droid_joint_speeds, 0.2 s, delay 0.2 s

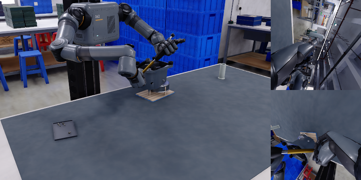R joints 39 55 -32 81 121 -93 76, 533 -180 202, -52 86 1, 20 14 -97, 0, tips 17 39 107, 24 52 109, 6 44 67, -13 41 60. L joints 47 26 -46 95 118 10 73, 646 -136 391, 10 -71 70, -88 27 40, 0, tips 69 -95 79, 24 -33 67, 6 -30 61, -12 -29 55. Torso joints 656. Base. Camera 1235 -1138 613, -56 73 -39, 79 61 0

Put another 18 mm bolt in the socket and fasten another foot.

[0.00, 0.00, 0.00, 0.00, 0.00, 0.00, -0.01, 1.00, 0.000, 0.000, 0.000, 0.000, 0.000, 0.000, 0.000, 0.000, 0.000, 0.000, 0.000, 0.000, 0.00, 0.00, 0.00, 0.00, 0.00, 0.00, 0.00, 1.00, 0.000, 0.000, 0.000, 0.000, 0.000, 0.000, 0.000, 0.000, 0.000, 0.000, 0.000, 0.000, 0.000, 0.000, 0.000, 0.00]
